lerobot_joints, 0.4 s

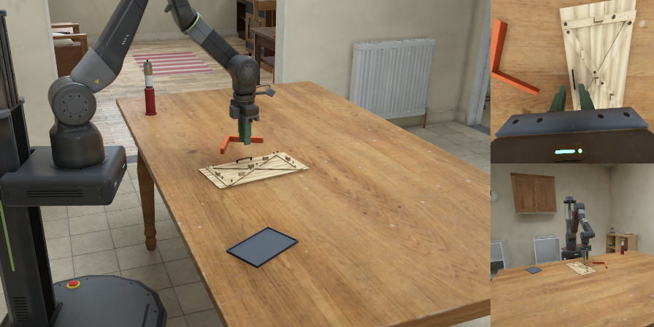R joints -22 45 89 1 46 -2, 544 132 842, 2 1 -100, 41 -91 -1, 24. Torso joints 432. Base. Camera 490 -1420 1420, 3 92 -39, 100 -3 0
{"j1.pos": -22.5, "j2.pos": 45.0, "j3.pos": 88.6, "j4.pos": 0.5, "j5.pos": 46.0, "j6.pos": -2.3, "grip.pos": 22, "t1.pos": 431.9, "forward.pos": 0.0, "left.pos": 0.0, "turn_left.pos": 0.0}

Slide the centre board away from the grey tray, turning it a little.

{"j1.pos": -22.6, "j2.pos": 47.2, "j3.pos": 89.4, "j4.pos": 0.0, "j5.pos": 43.4, "j6.pos": -3.2, "grip.pos": 22, "t1.pos": 432.0, "forward.pos": 0.1, "left.pos": -0.1, "turn_left.pos": 0.0}
